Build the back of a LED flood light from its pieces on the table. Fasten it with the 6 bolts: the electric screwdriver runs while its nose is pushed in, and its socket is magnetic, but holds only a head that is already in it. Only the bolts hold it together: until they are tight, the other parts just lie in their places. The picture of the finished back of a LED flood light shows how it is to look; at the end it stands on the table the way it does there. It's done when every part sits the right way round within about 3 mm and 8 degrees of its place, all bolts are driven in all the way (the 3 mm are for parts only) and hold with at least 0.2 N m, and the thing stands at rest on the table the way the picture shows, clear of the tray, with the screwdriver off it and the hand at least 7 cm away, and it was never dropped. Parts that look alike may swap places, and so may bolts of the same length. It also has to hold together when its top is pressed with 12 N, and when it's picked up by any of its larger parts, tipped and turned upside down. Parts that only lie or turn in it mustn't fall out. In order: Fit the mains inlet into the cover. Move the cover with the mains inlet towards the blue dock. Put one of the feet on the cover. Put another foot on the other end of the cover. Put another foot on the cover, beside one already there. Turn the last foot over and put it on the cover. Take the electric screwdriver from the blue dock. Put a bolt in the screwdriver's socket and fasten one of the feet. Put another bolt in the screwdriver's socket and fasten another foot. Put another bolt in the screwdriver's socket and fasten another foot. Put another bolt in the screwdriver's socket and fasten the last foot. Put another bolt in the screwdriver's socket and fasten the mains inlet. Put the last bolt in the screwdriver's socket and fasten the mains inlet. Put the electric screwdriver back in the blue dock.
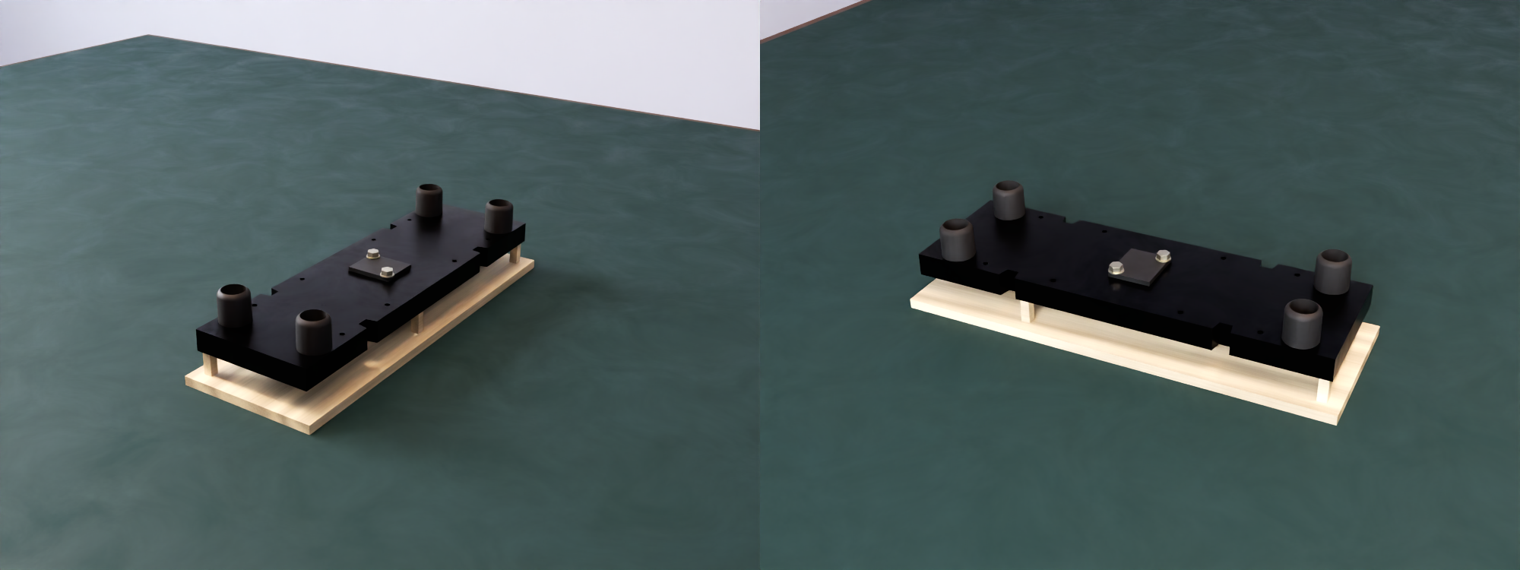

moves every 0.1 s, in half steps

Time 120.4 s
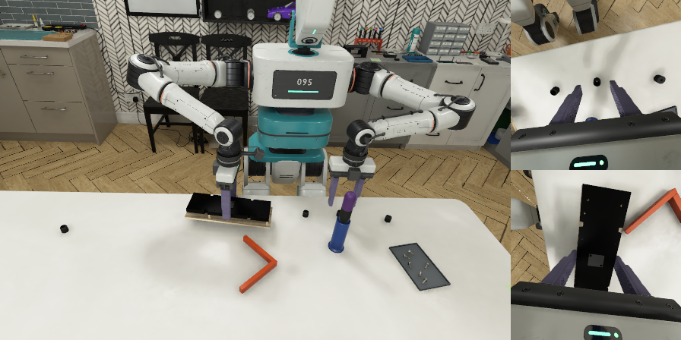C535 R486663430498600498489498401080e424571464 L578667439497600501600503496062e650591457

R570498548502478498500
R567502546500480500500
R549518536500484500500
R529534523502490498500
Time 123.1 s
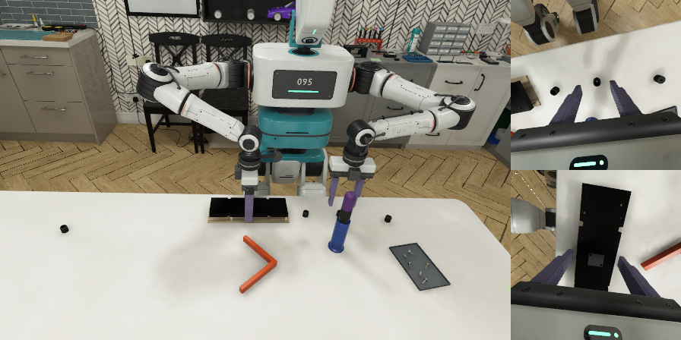C535 R499673439499600499503499400100e434575454 L578667439497600501600503496062e650590457

hold
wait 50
R502492500 L502506500498502500483
R502478502 L504518500
R500458500 L504534500500500500475
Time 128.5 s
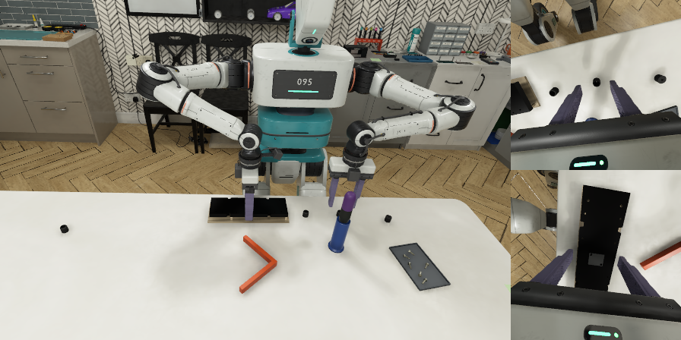C535 R499671439499600498503499400100e434574454 L579668439497600500600503495062e651591457

R498438500 L504546498
R476438497500510500503e473468533 L502544500
R440458492498526502500 L500530500
R412480487498538502495 L500518500
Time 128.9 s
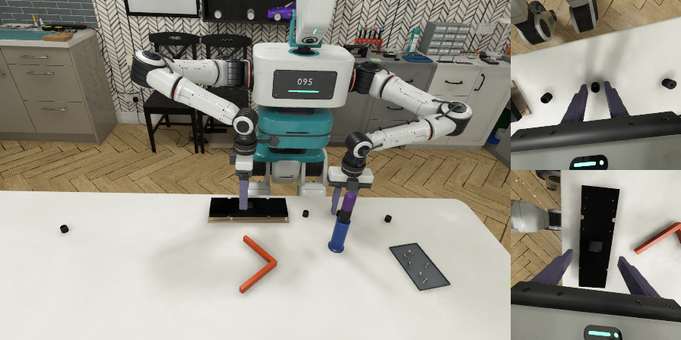C535 R496659439499600498497498400100e427568462 L579676439497600501600503495037e650596457

R402492487496542502500
R398498485496544502489 L500504500500500500463
R397500481496546502500
R395502479496546502485
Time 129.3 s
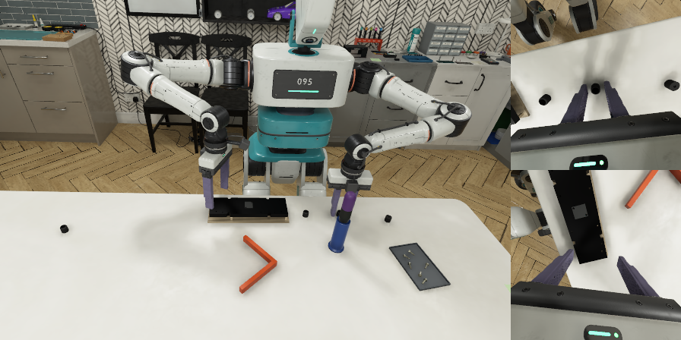C535 R471658435497600495461495408091e413574479 L579678439497600501600503495037e650596457

R397500481496544502500
R397500481494544502500
R395500481494544502500
R393500480494544502494
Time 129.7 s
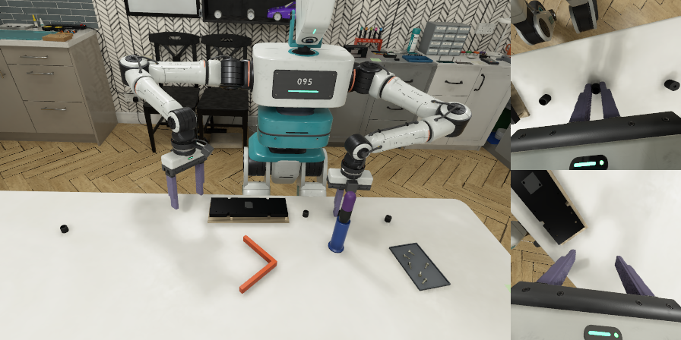C535 R449658432495600493433492426088e407581495 L579678439497600501600503495019e650596457

R395502483494546502500
R397504483494546500497
R397502483494544500500
R399500481494544500497
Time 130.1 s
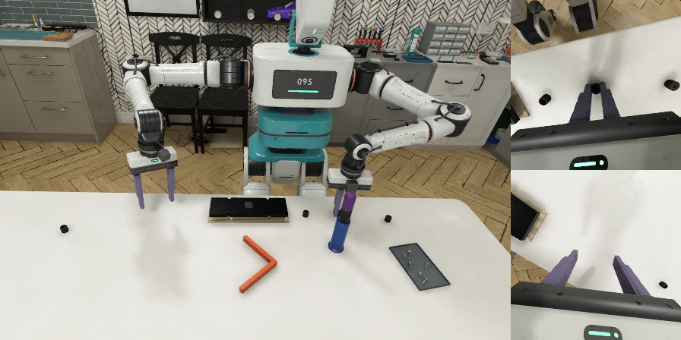C535 R426658428493599491412490454079e405586504 L579678439497600501600503495019e650596457

R401498479494544500500
R399496479494544500497
R397498479492544498500
R399498479492544498497
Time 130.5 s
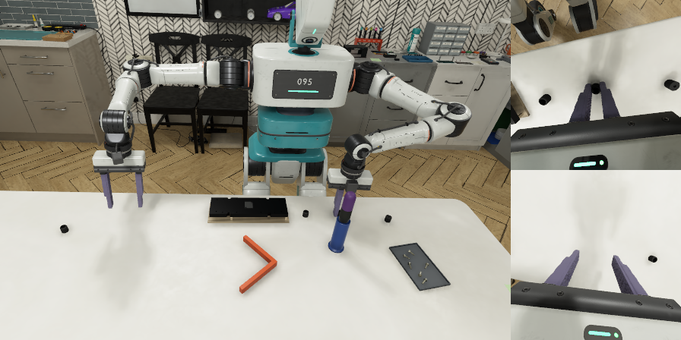C535 R404658424492599489401491486073e404587505 L579678439497600501600503495019e650596457

R399498481492544500500
R399498483492544500497
R394500485492544498500
R393502482492544498497
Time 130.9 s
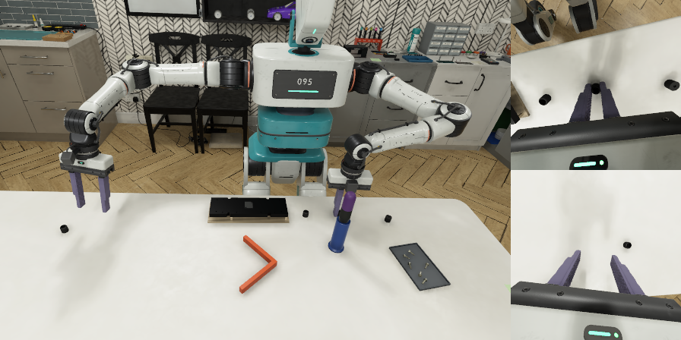C535 R385658421490599487402493516067e405586502 L579678439497600501600503495019e650596457

R393502478492544498500
R405508479492540498500
R423520481492534498500e518494439
R448530486494522500500
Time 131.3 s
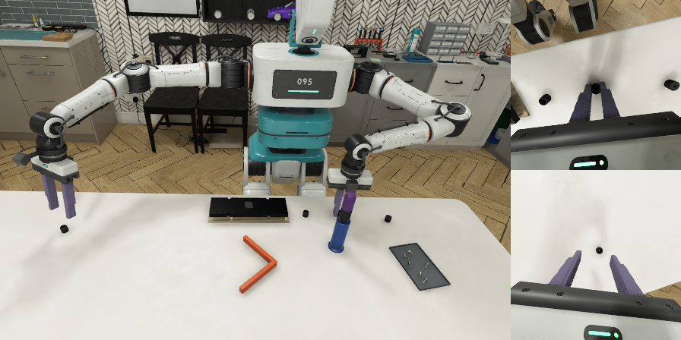C535 R362660417490598485413498548064e408584489 L579678439497600501600503495019e650596457

R478532493
R496526498500502502503
R500512498
hold
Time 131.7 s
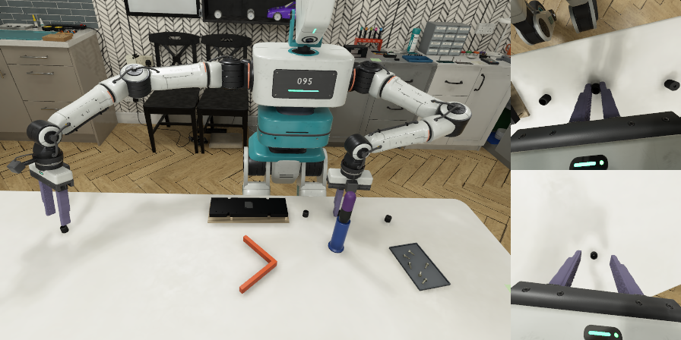C535 R359665417489598484415499552064e409585486 L579678439497600501600503495019e650596457

R502500500
R500500500500498500495
R500500500
R500500500500500500500
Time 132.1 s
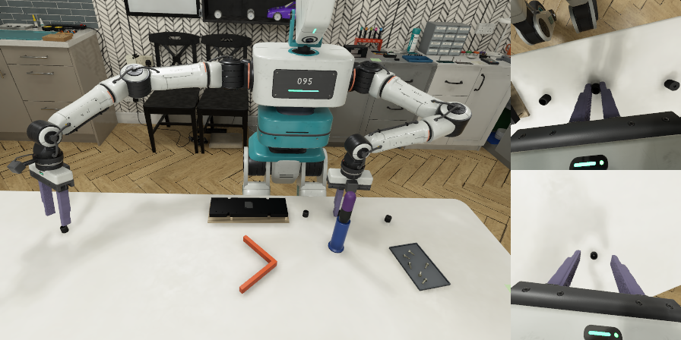C535 R359665416489598484414498551067e409585486 L579678439497600501600503495019e650596457

R500500500500500500505
hold
R502500500
hold
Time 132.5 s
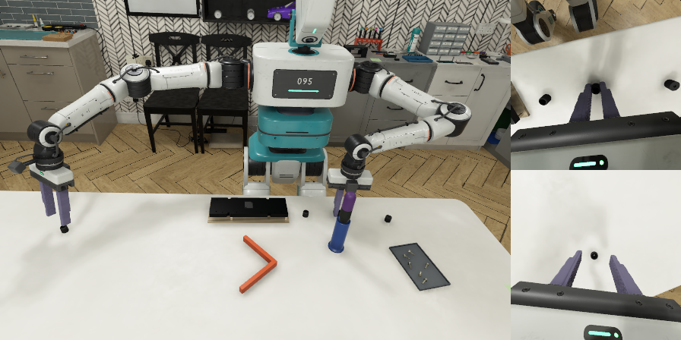C535 R360665416489598484414498551062e409585486 L579678439497600501600503495019e650596457

hold
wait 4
L498496500
L498486500
L498470500
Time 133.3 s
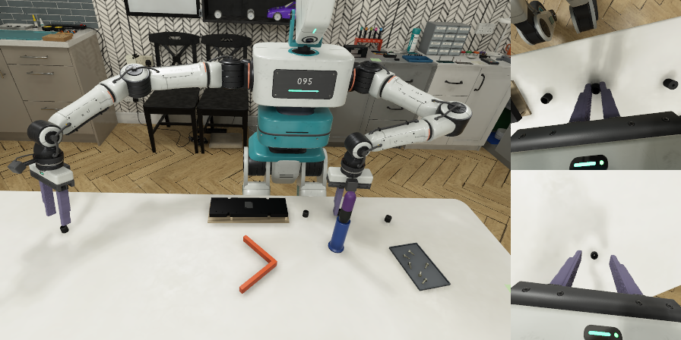C535 R359665417489598484414498551062e409585486 L579676439497600501600503495019e650596457

L498448500
L492432500
L472432497
L448446494500498498500e455470467
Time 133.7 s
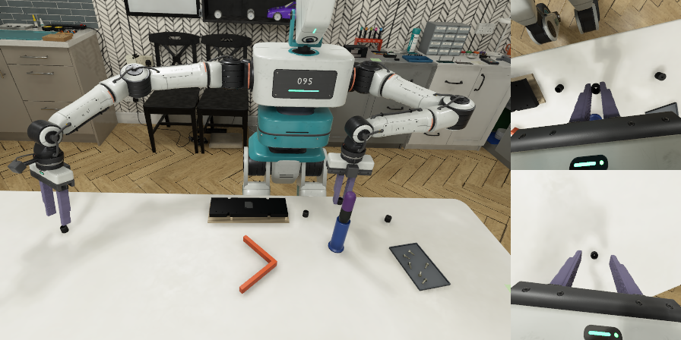C535 R360665417489598484414498551062e409585486 L575662439497600500600503496019e649590456

Re500500500 L424468491500496498500
L410486489500496500500e417492453
Re498508504 L404494487
L402492485498498502500e411494465
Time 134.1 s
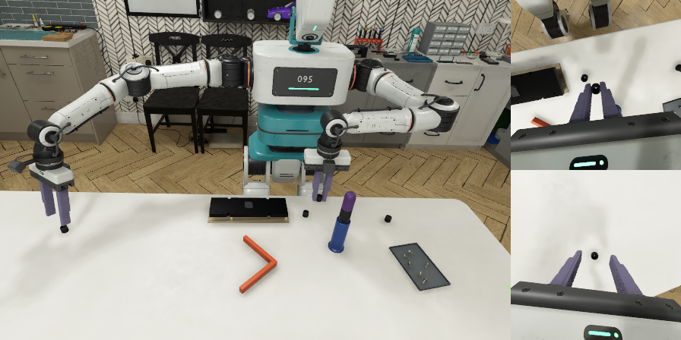C535 R360665416489598484414499551062e409585486 L558659436498600501600502498019e631588446

Re500508502 L404496487500496502500
R500498498 L405492483e411494477
L406498487500496502500
L412500489
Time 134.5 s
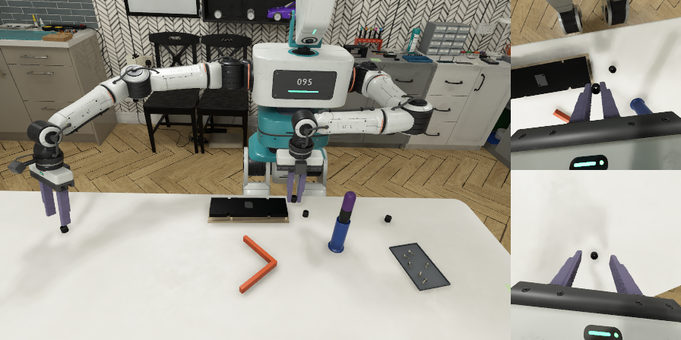C535 R359665416489598484414498551062e409586486 L534658433498600501600502501019e611587441

L438526494
L466546497
L486546498
L496532498
